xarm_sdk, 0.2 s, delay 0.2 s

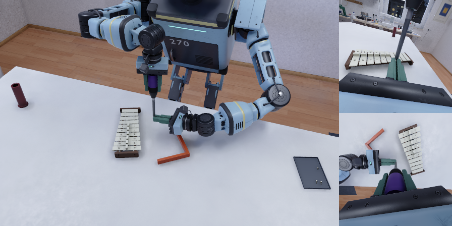R 494 -33 244, 5 0 -100, 27 -96 1, 37. L 492 -25 87, 1 -99 -13, -100 -1 0, 2. Base. Camera 1372 341 965, -70 -25 -67, -33 94 0
right.set_servo_cartesian([494.3, -32.9, 244.0, 179.4, -2.7, 15.6])
right.set_gripper_position(286)
left.set_servo_cartesian([492.0, -24.7, 86.9, 178.4, -82.6, -87.9])
left.set_gripper_position(14)
base.move(0.0, 0.0, 0.0)

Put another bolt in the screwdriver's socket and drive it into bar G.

right.set_servo_cartesian([494.1, -32.8, 244.0, 179.4, -2.8, 15.6])
right.set_gripper_position(11)
left.set_servo_cartesian([491.6, -23.0, 87.7, 178.2, -82.9, -87.7])
left.set_gripper_position(130)
